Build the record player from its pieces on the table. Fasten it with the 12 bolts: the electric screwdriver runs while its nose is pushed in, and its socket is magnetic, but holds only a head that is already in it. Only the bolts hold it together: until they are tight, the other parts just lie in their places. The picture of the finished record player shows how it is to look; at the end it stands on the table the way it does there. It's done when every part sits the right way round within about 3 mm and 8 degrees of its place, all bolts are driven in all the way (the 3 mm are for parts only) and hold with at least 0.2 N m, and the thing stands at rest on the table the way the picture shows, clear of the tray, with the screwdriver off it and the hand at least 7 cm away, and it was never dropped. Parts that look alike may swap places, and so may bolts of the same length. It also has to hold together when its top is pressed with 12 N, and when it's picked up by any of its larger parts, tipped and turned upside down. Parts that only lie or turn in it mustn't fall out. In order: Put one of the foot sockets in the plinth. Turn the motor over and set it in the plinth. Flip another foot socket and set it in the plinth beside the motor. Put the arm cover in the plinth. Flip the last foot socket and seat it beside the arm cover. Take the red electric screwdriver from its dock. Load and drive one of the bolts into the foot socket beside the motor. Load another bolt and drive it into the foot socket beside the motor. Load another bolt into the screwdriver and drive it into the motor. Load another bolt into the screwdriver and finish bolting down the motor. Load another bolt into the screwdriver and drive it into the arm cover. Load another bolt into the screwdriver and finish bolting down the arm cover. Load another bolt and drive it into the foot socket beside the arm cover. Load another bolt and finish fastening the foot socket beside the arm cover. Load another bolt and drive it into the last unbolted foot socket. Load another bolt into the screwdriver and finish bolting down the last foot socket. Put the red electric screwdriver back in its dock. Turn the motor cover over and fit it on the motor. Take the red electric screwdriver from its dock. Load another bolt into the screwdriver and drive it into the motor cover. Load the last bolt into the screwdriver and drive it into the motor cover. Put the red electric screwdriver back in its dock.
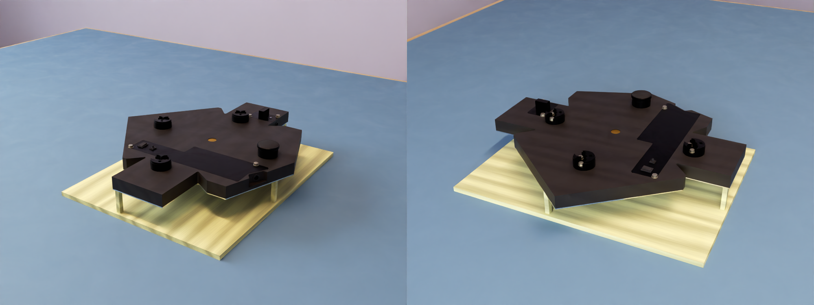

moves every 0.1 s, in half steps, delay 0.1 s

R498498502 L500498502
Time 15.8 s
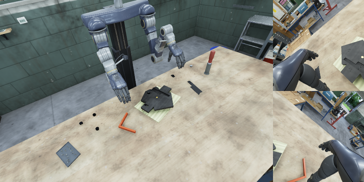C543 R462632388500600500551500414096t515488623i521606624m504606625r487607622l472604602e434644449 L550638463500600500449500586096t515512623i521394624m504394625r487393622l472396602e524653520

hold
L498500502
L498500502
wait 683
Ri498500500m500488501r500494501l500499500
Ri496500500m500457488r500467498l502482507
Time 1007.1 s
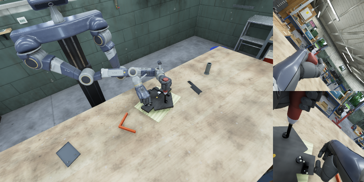C543 R493678410500600500552500414001t517535606i518559607m507544574r490540566l479539560e400621425 L519641407448484416414510551000t536437603i520465571m505466570r491469565l478470562e446652470

hold
hold
hold
hold
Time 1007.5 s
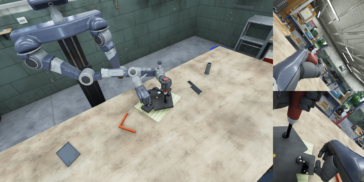C543 R493678410500600500552500414001t517535606i518559607m507544574r490540566l479539560e400621425 L519641407448484416414510551000t536437603i520465571m505466570r491469565l478470562e446652470

hold
hold
hold
Ll500491484
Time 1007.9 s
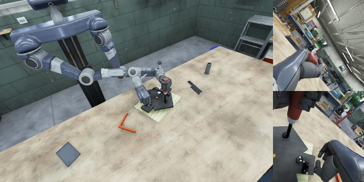C543 R493678410500600500552500414001t517535606i518559607m507544574r490540566l479539560e400621425 L519641407448484416414510551000t536437603i520465571m505466570r491469565l478470562e446652470

hold
Li501491484
hold
hold
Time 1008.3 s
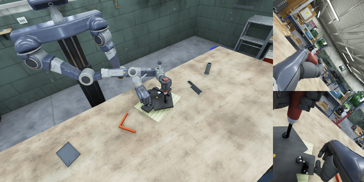C543 R493678410500600500552500414001t517535606i518559607m507544574r490540566l479539560e400621425 L519641407448484416414510551000t536437603i520465571m506466570r491469565l478470562e446652470

R494494499 L498506500
R487484496498500498500 L498502500
R478470491 L498494500r498487489
R468456487496500499500 L496482501500500502500
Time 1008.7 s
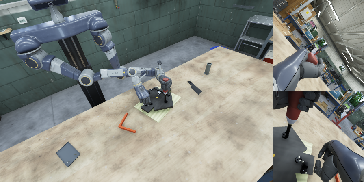C543 R491675409500600499552499414001t517535606i518559607m507544574r490540566l479539560e397625424 L519641407448484416414510551000t536437603i520465571m505466570r491469565l478470562e446652470

R459440482495500497500 L492468499
R452426479493500497500 L483450496500500500500
R448418477493500497500 L465448493502502498500
R448416475493500497500 L444452490500504498500
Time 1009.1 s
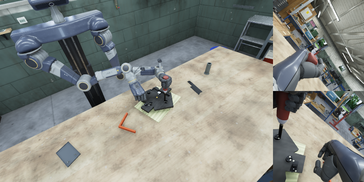C543 R483661405503600496552495414001t517535606i518559607m507544574r490540566l479539560e390633421 L517634406448484416415509551000t536437603i519465571m505466570r491469565l478470562e443653471

R448420473493500497500 L427462483500506500500l500491485
R448424473492500497500 L416476476500508500500
R443434470493500497500 L409484473500508500500
R433450467493500497500 L405484472500508500500
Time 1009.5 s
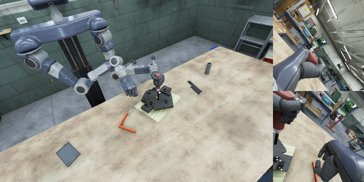C543 R472644398506599490551489415001t517535606i518559607m507544574r490540566l479539560e386637418 L501627402444484419417509555000t536437603i519465571m505466570r491469565l478470562e432655475

R423468461 L401484474502510500500
R417482456496500499500 L401486476502510498500
R412492454 L405486474500508498500
R412496454496502499500 L407484471500508500500
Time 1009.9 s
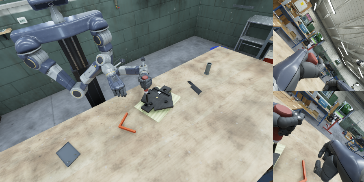C543 R455638389508599487551485416001t517535606i518559607m507544574r490540566l479539560e376644415 L480625396439484423421509561000t536437603i519465571m505466570r491469565l478470562e420655483

R412496454 L409484471500510500500
R414498452496500501500 L411484471500510498500
R414500452496500499500 L418484476502508498500
R412500454 L424484481502506500500r499487490
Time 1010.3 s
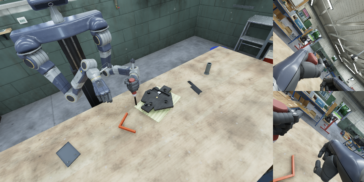C543 R436638378509598485551482416001t517535606i518559607m507544574r490540566l479539560e363650414 L460621390434483427425509566000t536437603i519465571m505466570r491469565l478470562e414653490

R413500456498500498500 L437486487500504500500
R414500454496500499500 L456492492500504498500
R416500454496500499500 L477496497i501491485
R414502452 L492498499
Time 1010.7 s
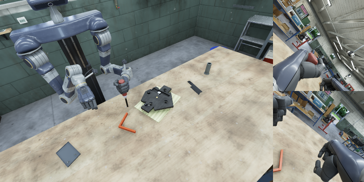C543 R417638368511598482550479416001t517535606i518559607m507544574r490540566l479539560e350654417 L449619387431483429428509568000t536437603i519465571m505466570r491469565l478470562e412652494

R414502454496500499500
R414502454
R415502456496500499500
R413500456
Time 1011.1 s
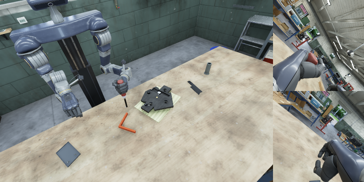C543 R399638357512597480550477417001t517535606i518559607m507544574r490540566l479539560e341655421 L448619387431483429428509568000t536437603i519465571m505466570r491469565l478470562e412652494

R417500460498502498500
R428500464496502499500
R446500474 Lm500487490
R465498481498500498500
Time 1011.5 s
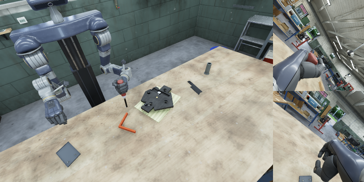C543 R382639348513597478550474417001t517535606i518559607m507544574r490540566l479539560e339655424 L448619387431483429428509568000t536437603i519465571m505466570r491469565l478470562e412652494

R480498489 L498498502
hold
Ll501491485
hold
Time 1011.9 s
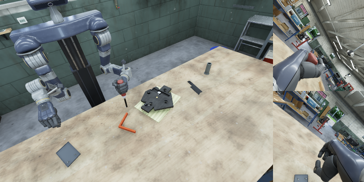C543 R379638346514596477550473417001t517535606i518559607m507544574r490540566l479539560e339655424 L448619387431483429428509568000t536437603i519465571m506466570r491469565l478470562e412652494

Li502491485
hold
R498500502 Lr498487490
hold
hold
Li501491485
Ll500491485
hold
hold
Lm499487490
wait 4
B500502500
B500507500
B499512500
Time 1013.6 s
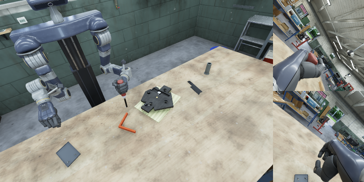C543 R379639346514596477549473417001t517535606i518559607m507544574r490540566l479539560e340655424 L448619387431484429428509568000t536437603i520465571m505466570r491469565l478470562e413652495

Lr499487490 B498518500
Lm500487489 B498524500
B498529500
B498534500
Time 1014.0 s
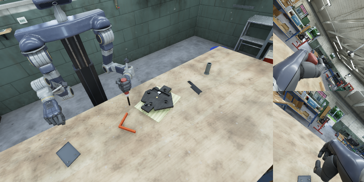C543 R386639351514596477549473417001t517535606i518559607m507544574r490540566l479539560e348655430 L456619392431484429428509568000t536437603i520465571m505466570r491469565l478470562e421652501

B498539500
B497543500
B497547500
B497552500
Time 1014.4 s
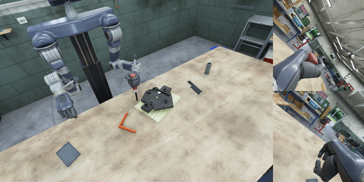C543 R401639361514596477549473417001t517535606i518559607m507544574r490540566l479539560e364655441 L470619402431484429428509568000t536437603i520465571m505466570r491469565l478470562e437652511

Lr499487489 B496556500
B495559501
Lm500487490 B496561501
B496564500
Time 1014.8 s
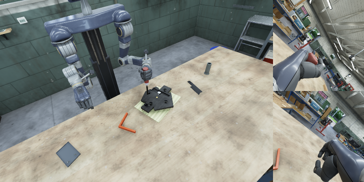C543 R422639376514596477550473417001t517535606i518559607m507544574r490540566l479539560e385655456 L491619417431483429427509568000t536437603i520465571m505466570r491469565l478470562e458652526

B495567500
B495569500
B495570500
B495571500
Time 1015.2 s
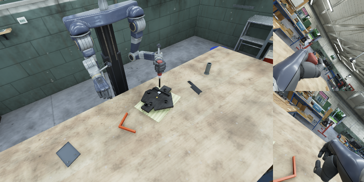C543 R446639393514596477550473417001t517535606i518559607m507544574r490540566l479539560e410655473 L516619434431483429427509568000t536437603i520465571m506466570r491469565l478470562e483652544

B495571500
Lr498487490 B496571500
B495571500
B495571500
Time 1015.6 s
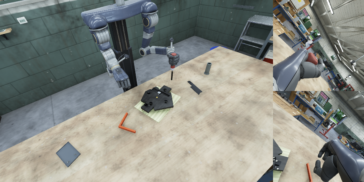C543 R472639411514596477550473417001t517535606i518559607m507544574r490540566l479539560e436655491 L542619452431483429427509568000t536437603i520465571m506466570r491469565l478470562e509652562

B495570501
B496568501
B496565500
B496563500
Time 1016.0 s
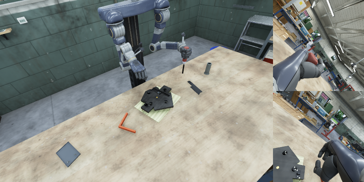C543 R498638429514596477550473418001t517535606i518559607m507544574r490540566l479539560e461655508 L568619470431483429427509568000t536437603i520465571m506466570r491469565l478470562e533652579

B496560500
B496557500
B496554500
B496550500
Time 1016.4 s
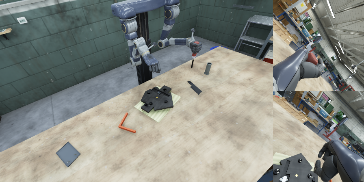C543 R519639444514596477550473417001t517535606i518559607m507544574r490540566l479539560e482655523 L589619485431483429427509568000t536437603i520465571m506466570r491469565l478470562e555652594

L496498501 B497545500
B497540500
B498536500
B498531500
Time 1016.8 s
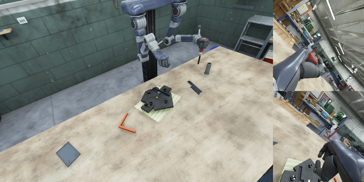C543 R535638455514596477550473417001t517535606i518559607m507544574r490540566l479539560e497655534 L605619496431483429427509568000t536437603i520465571m506466570r491469565l478470562e570652604

B498526500
B498520500
B499515500
Lm500487489 B500510500
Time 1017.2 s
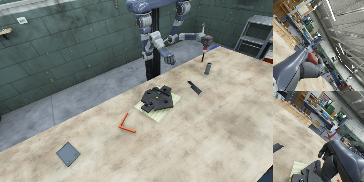C543 R544638461514596477550473418001t517535606i518559607m507544574r490540566l479539560e505655539 L614619502431483429427509568000t536437603i520465571m506466570r491469565l478470562e577652610

hold
hold
hold
hold
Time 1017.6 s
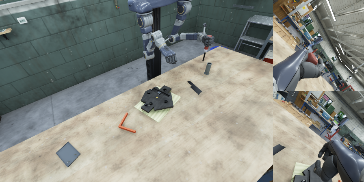C543 R545639462514596477550473417001t517535606i518559607m507544574r490540566l479539560e506655540 L615619503431483429427509568000t536437603i520465571m506466570r491469565l478470562e578652610

hold
hold
hold
Lr499487489
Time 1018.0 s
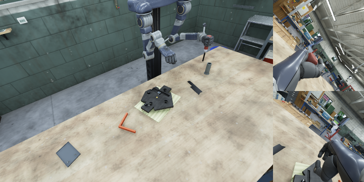C543 R545639462514596477550473417001t517535606i518559607m507544574r490540566l479539560e506655540 L615619503431483429427509568000t536437603i520465571m506466570r491469565l478470562e578652610

hold
hold
hold
hold
Lr499487490
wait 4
Lm499487490
hold
hold
hold
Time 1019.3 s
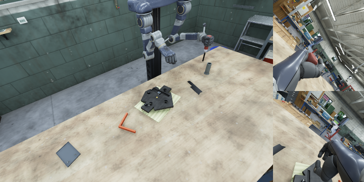C543 R545639462514596477550473417001t517535606i518559607m507544574r490540566l479539560e506655540 L615619503431483429427509568000t536437603i520465571m505466570r491469565l478470562e578652610

Lr498487490
L502498502
L514496502m500487490
L529498504
L545500503
L555504504
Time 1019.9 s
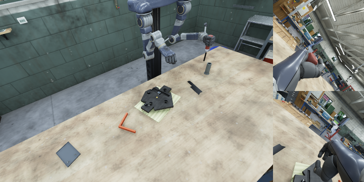C543 R545639462514596477550473417001t517535606i518559607m507544574r490540566l479539560e506655540 L619619503431483429427509568000t536437603i520465571m505466570r491469565l478470562e581654606

L553508504502502498500
L543510504
L525510502
L508508501
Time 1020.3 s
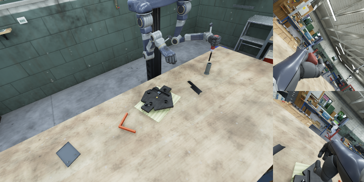C543 R545639462514596477550473417001t517535606i518559607m507544574r490540566l479539560e506655540 L630621503431484430428509569000t536437603i520465571m505466570r491469565l478470562e586655601

L500504502r499487489
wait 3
Lm500487489
hold
hold
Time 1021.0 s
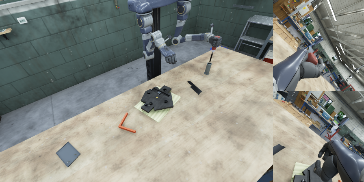C543 R545639462514596477550473417001t517535606i518559607m507544574r490540566l479539560e506655540 L631623503431484430428509569000t536437603i520465571m506466570r491469565l478470562e586655601

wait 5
Lr498487490
hold
hold
hold
hold
Lm500487490
hold
hold
hold
L498498500
L498500500
L498504500
L498510500
L498518500l501491486
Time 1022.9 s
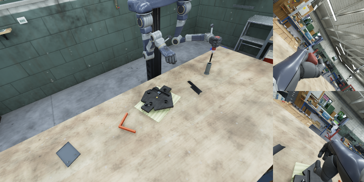C543 R545639462514596477550473417001t517535606i518559607m507544574r490540566l479539560e506655540 L631624503431484430428509569000t536437603i520465571m506466570r491469565l478470562e586655601

L498528500
L498536500500500498500
L498542502r499487489
L498548502
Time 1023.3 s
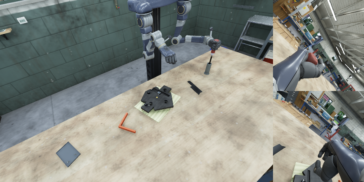C543 R545639462514596477550473417001t517535606i518559607m507544574r490540566l479539560e506655540 L631632503431484430428510569000t536437603i520465571m506466570r491469565l479470562e585655602

L498550502
L498552502l500491485
L500554500
L500550500
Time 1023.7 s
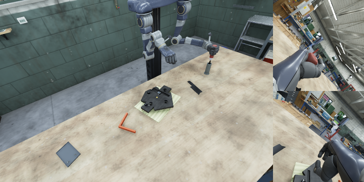C543 R545639462514596477550473417001t517535606i518559607m507544574r490540566l479539560e506655540 L631644503431484430428510569000t536437603i520465571m506466570r491469565l478470562e585655602

L498540500
L496530503
L496522503
L498516500
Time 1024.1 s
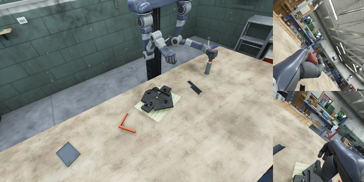C543 R545639462514596477550473417001t517535606i518559607m507544574r490540566l479539560e506655540 L631652503431484430428510569000t536437603i520465571m506466570r491469565l478470562e585655601

L498508500
L498506500m499487489
hold
hold
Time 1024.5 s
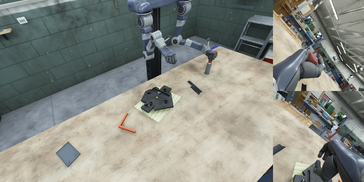C543 R545639462514596477550473417001t517535606i518559607m507544574r490540566l479539560e506655540 L631654503431485429428510569000t536437603i520465571m505466570r491469565l478470562e586655601

hold
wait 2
L498498500498500502500t499498500i501496495m500498498r500497498l500495494
Lt499506507i500501508m500497503r500498499
L496500501498502500500t494527520i501490537m500490527r499498512l500497501
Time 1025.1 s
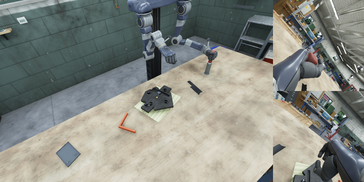C543 R545639462514596477550473417001t517535606i518559607m507544574r490540566l479539560e506655540 L631654503431485429428509568000t536438604i520465574m505466572r491469567l477470564e585655601

Lt487555523i502459553m499467548r497477545l499493523
L496498499t482563514i502432543m499437549r494441555l496466543
Lt487544504i501443519m499444529r497429542l494437538
Lt490526496i500465498m500458507r499444513l496436517
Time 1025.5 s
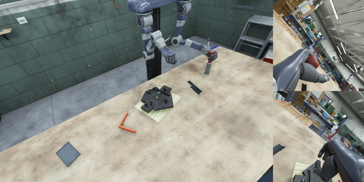C543 R545639462514596477550473417001t517535606i518559607m507544574r490540566l479539560e506655540 L631654503431484430428509569076t520500626i522406627m504413626r486421623l475440608e586655601

Lt495512497i499488497m500481500l498460497
Lm500490499r501491498l501483493
Lr500496499l501492496
hold
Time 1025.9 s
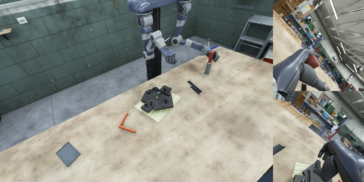C543 R545638462514596477550473417001t517535606i518559607m507544574r490540566l479539560e506655540 L631654503431484430428509569096t515511623i521394624m504394625r488394622l472398603e586655601

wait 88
L496498501
L499498504
L503500510
L515504518
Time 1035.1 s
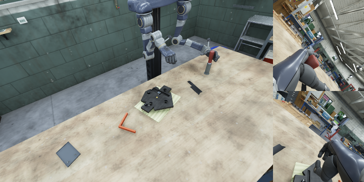C543 R545639462514596477550473417001t517535606i518559607m507544574r490540566l479539560e506655540 L632654504430484430428510569096t515512623i521394624m504394625r487393622l472396603e586655601

L526508528
L538510541
L543508548500500498500
L546504550503500493500
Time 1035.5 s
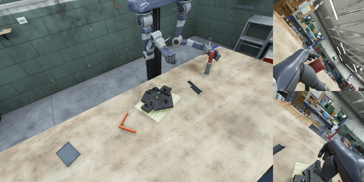C543 R545639462514596477550473417001t517535606i518559607m507544574r490540566l479539560e506655540 L639656512431484430428510569096t515512623i521394624m504394625r487393622l472396603e588655598

L541492546508498487500
L530474536517498477500
L520456525524498468500
L508440513528498457500
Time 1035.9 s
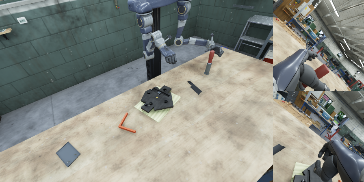C543 R545639462514596477550473417001t517535606i518559607m507544574r490540566l479539560e506655540 L647652520431504428429513569096t515512623i521394624m504394625r487393622l472396603e590655596

L501432504533496449500
L496430503537496446500
L492434503537496446500
L490448503535496446500
